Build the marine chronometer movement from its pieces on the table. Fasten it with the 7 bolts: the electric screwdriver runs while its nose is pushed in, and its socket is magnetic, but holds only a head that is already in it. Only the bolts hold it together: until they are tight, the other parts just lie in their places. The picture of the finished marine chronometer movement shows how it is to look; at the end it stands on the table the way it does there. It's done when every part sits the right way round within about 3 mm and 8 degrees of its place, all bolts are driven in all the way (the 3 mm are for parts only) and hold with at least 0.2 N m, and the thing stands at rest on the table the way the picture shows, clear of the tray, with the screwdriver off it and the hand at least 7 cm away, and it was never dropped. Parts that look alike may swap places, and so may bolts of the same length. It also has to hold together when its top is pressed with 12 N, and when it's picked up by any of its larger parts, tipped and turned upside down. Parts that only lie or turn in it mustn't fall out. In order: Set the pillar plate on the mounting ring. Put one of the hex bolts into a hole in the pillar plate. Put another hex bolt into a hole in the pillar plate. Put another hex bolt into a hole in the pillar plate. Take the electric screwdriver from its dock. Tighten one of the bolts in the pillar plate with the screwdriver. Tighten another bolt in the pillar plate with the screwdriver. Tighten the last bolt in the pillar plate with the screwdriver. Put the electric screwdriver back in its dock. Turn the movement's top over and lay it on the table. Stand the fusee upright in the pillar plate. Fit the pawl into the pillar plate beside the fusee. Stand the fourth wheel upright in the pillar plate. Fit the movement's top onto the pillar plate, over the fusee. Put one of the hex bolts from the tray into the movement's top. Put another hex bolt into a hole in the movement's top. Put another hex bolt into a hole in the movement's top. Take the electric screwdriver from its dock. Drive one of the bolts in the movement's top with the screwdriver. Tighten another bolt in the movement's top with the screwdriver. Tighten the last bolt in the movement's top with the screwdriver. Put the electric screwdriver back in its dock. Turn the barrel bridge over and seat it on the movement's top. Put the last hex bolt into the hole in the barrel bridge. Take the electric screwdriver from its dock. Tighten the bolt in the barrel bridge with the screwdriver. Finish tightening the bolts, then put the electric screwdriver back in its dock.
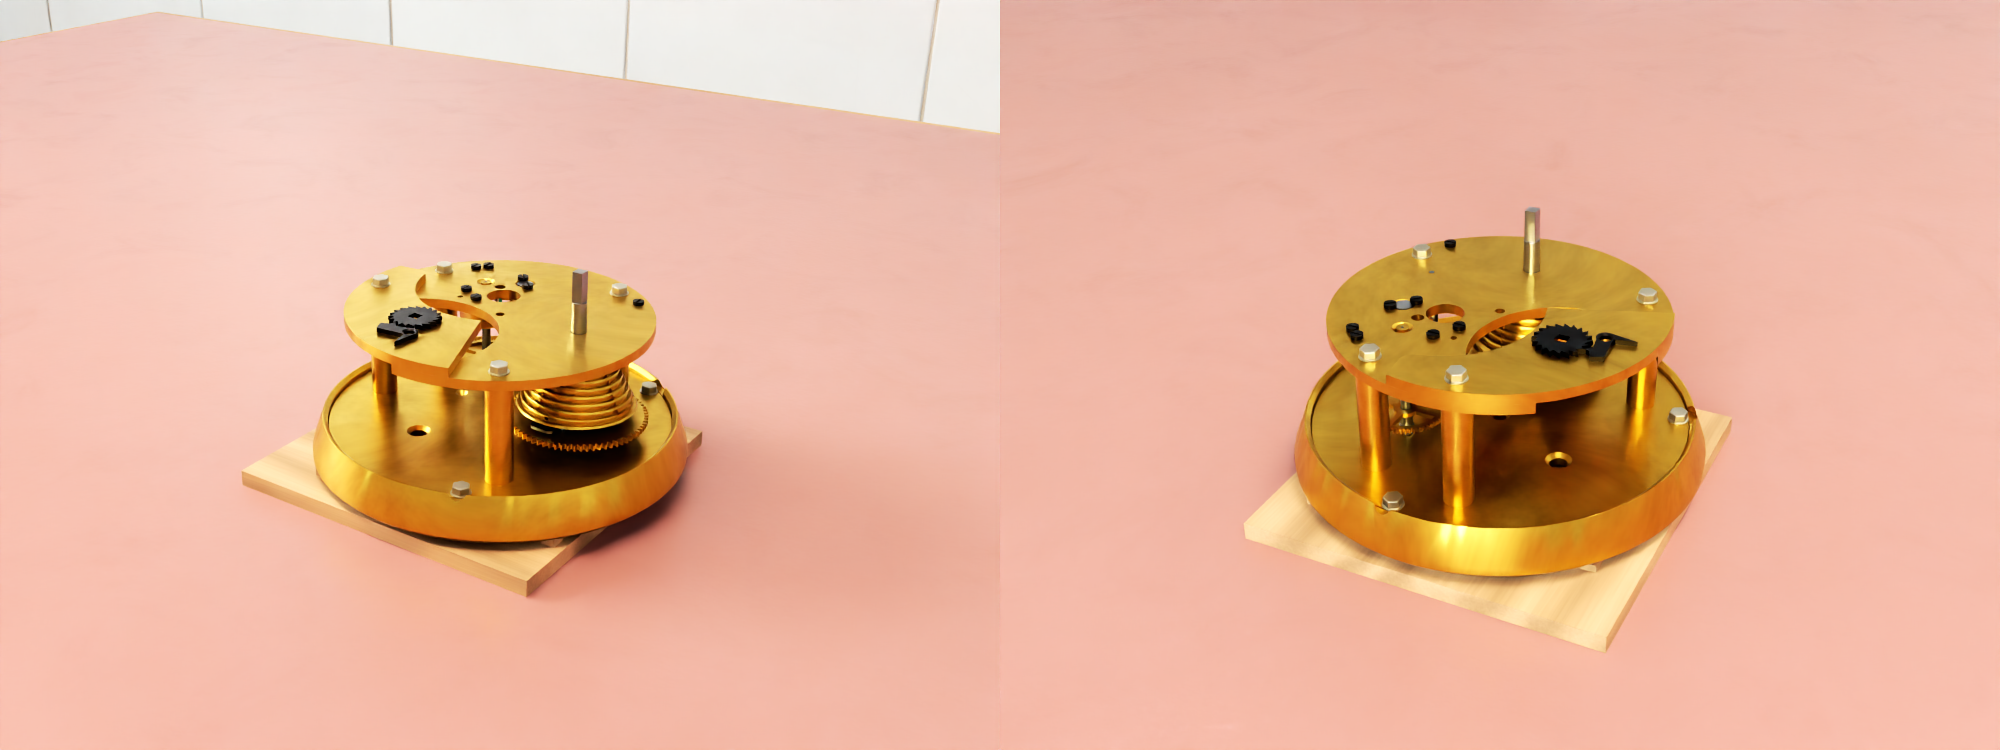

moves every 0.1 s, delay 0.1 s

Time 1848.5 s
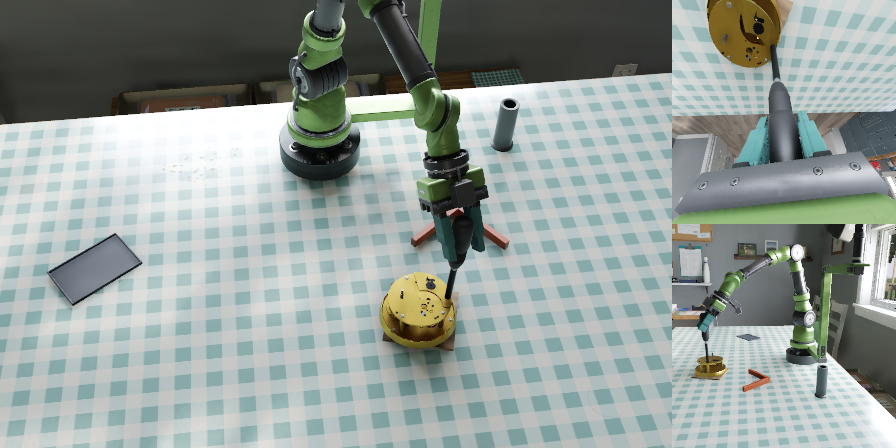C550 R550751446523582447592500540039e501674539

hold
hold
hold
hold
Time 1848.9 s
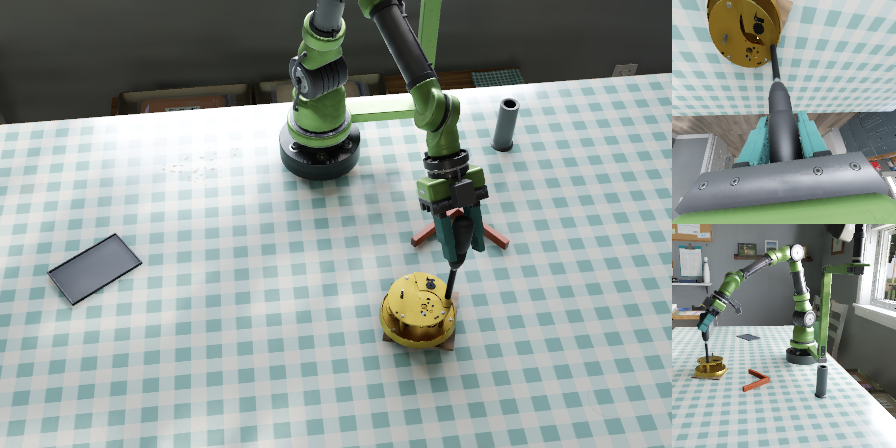C550 R550751446523582447592500540039e501674539

hold
hold
hold
hold
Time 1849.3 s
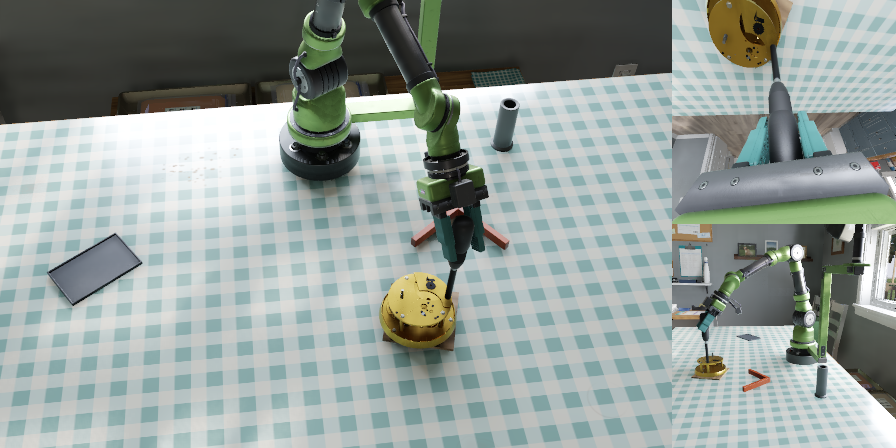C550 R550751446523582447592500540039e501674539

hold
hold
hold
hold
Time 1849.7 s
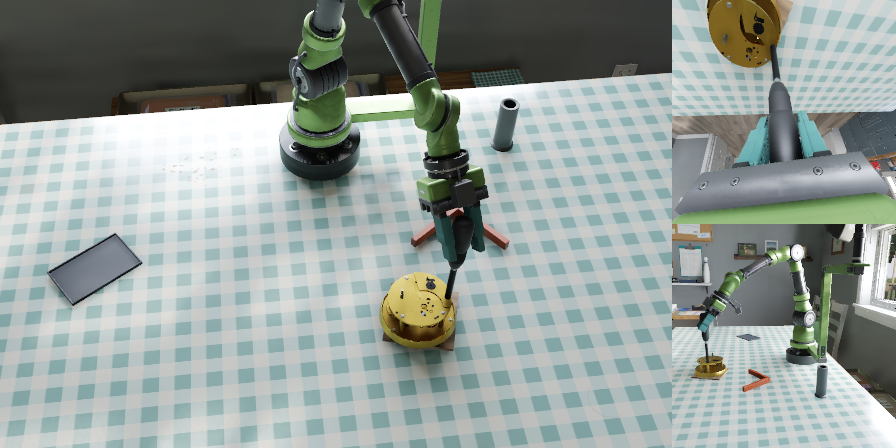C550 R550751446523582447592500540039e501674539

hold
hold
hold
hold
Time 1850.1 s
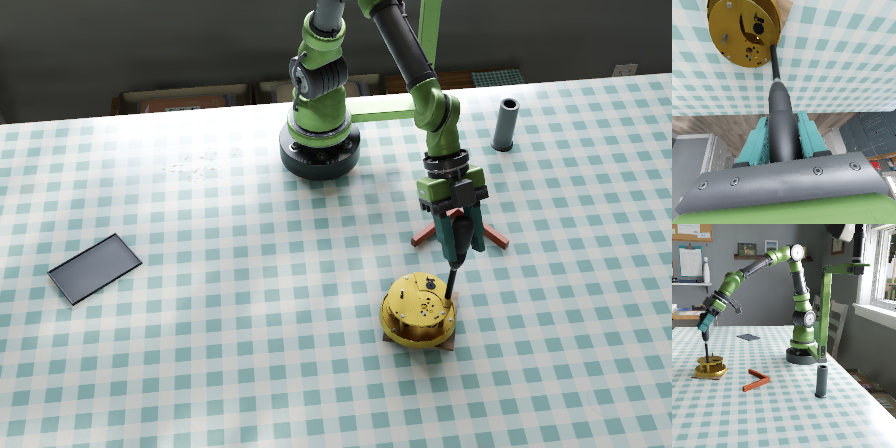C550 R550751446523582447592500540039e501674539

hold
hold
hold
hold
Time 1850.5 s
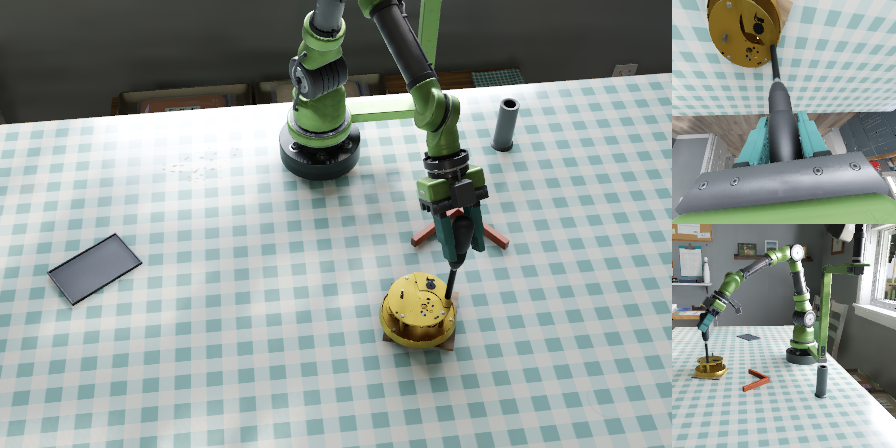C550 R550751446523582447592500540039e501674539

hold
hold
hold
hold
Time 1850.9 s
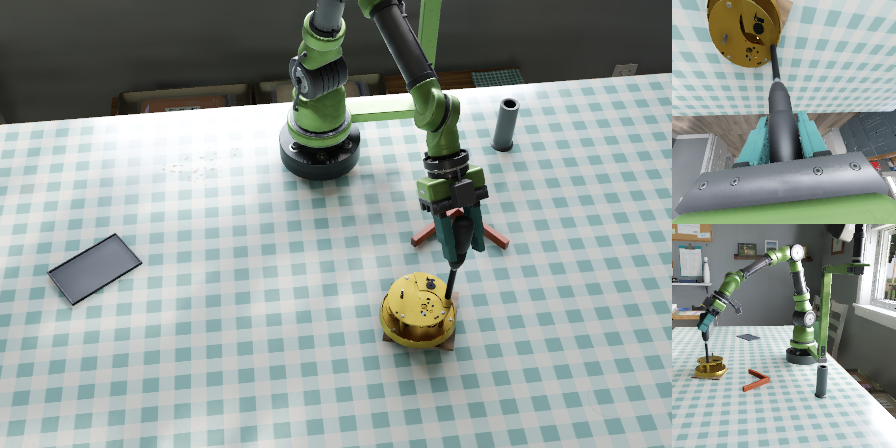C550 R550751446523582447592500540039e501674539

hold
hold
hold
hold
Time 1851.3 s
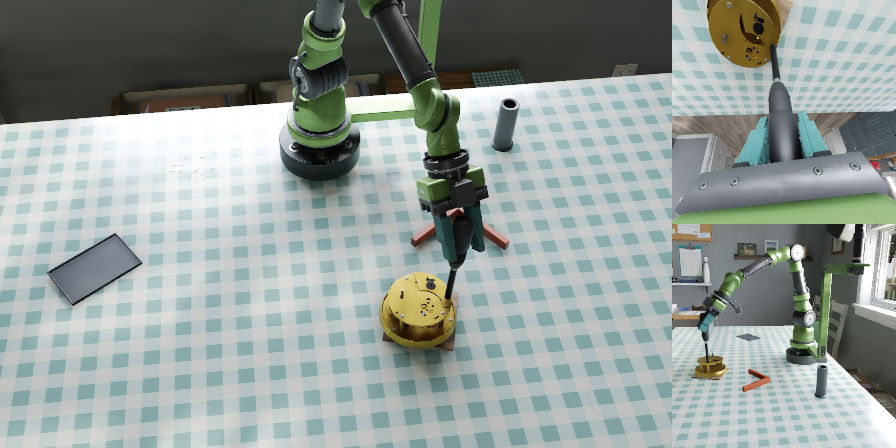C550 R550751446523582447592500540039e501674539

hold
hold
hold
hold
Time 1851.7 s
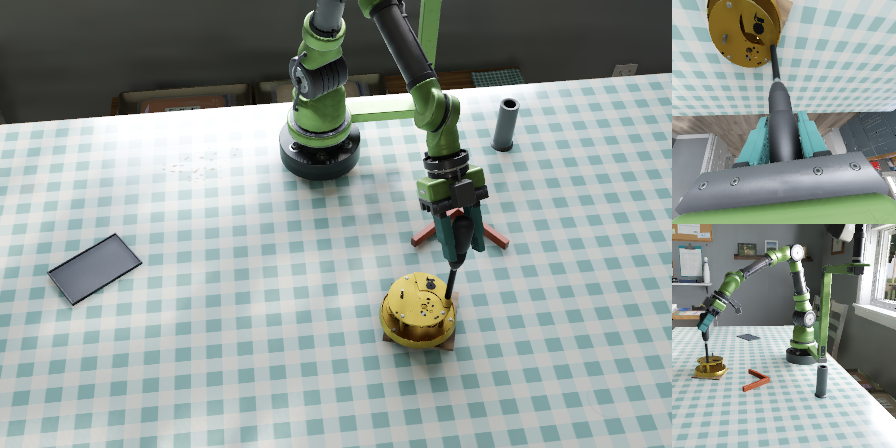C550 R550751446523582447592500539039e501674539

hold
hold
hold
hold
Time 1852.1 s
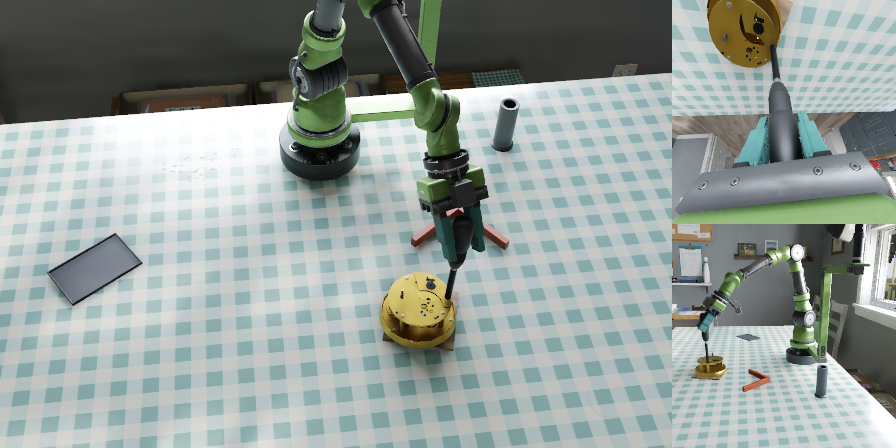C550 R550751446523582447592500539039e501674539

hold
hold
hold
hold
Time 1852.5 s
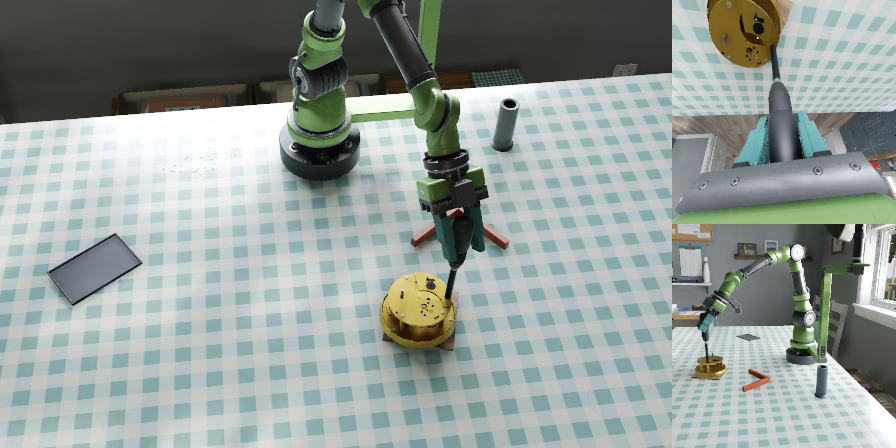C550 R550751446523582447592500539039e501674539

hold
hold
hold
hold
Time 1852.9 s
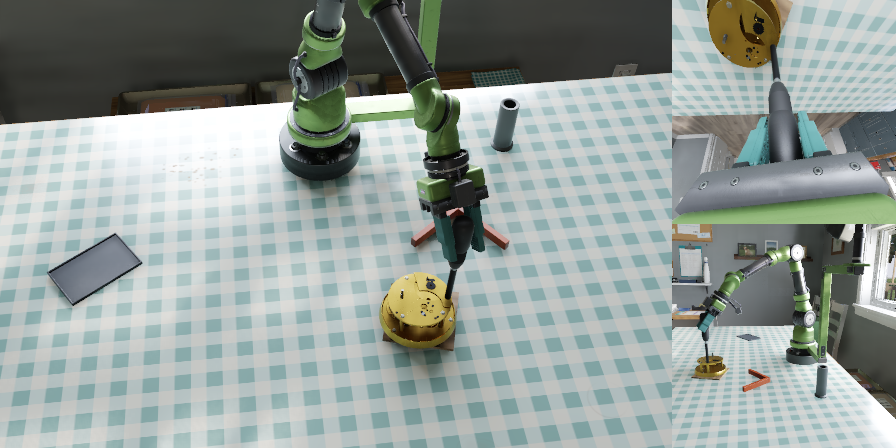C550 R550751446523582447592500539039e501674539

hold
hold
hold
hold
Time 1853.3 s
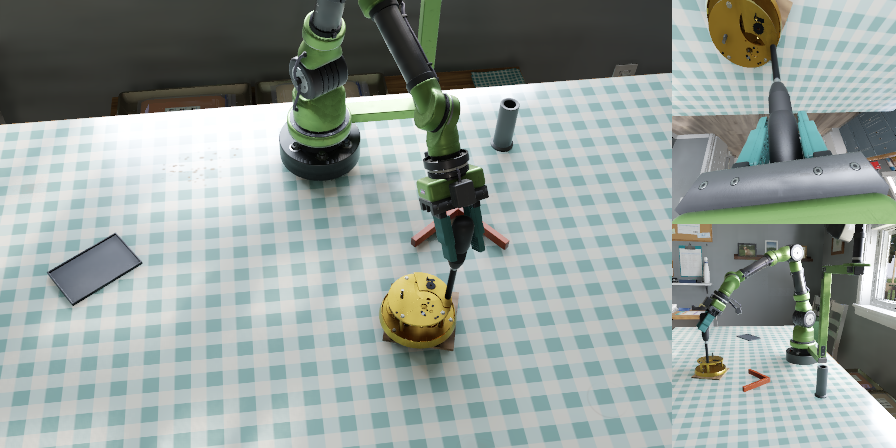C550 R550751446523582447592500539039e501674539

hold
hold
hold
hold
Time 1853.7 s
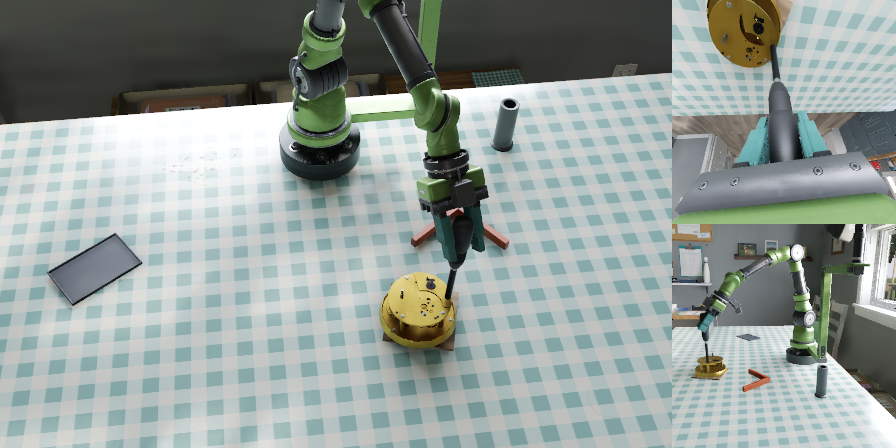C550 R550751446523582447592500539039e501674539

hold
hold
hold
hold
